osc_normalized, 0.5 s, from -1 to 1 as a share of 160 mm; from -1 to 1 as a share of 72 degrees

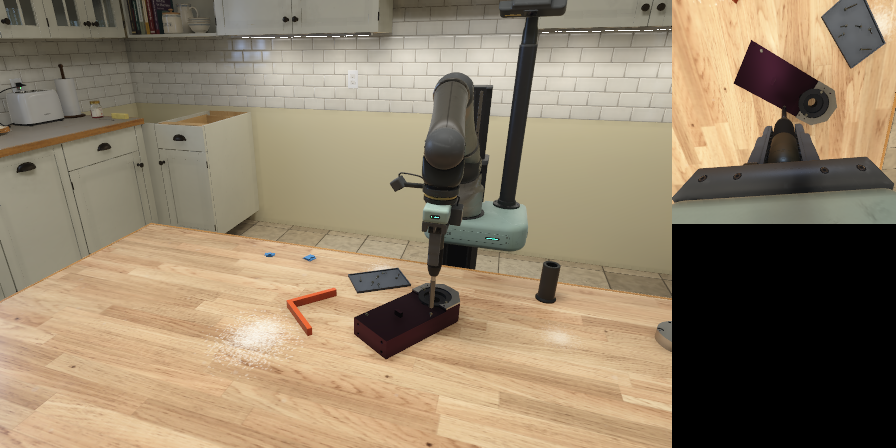R 677 1 193, 0 -1 -100, -100 0 0, 30. Base. Camera 1518 95 608, -87 -32 -38, -34 94 -2

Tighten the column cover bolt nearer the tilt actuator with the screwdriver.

[-0.011, 0.033, -0.043, 0.000, 0.000, 0.000, 1.00, 0.000, 0.000, 0.000]
